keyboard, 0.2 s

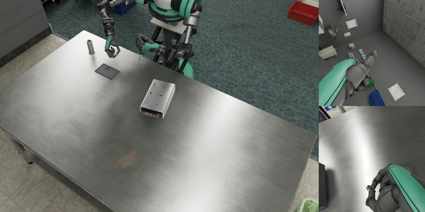R -274 1196 1404, 67 64 -38, -72 45 -52, 0, tips 19 41 105, 19 55 106, 6 45 63, -10 43 56, -22 42 51. L -120 936 1291, -60 -43 68, 69 15 71, 0, tips 67 -94 80, 22 -41 74, 5 -40 74, -11 -37 71, -27 -39 71. Base. Camera 1349, 0 77 63, 100 1 0

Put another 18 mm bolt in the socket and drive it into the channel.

R> d37 r3 s23 k6 q4 l7
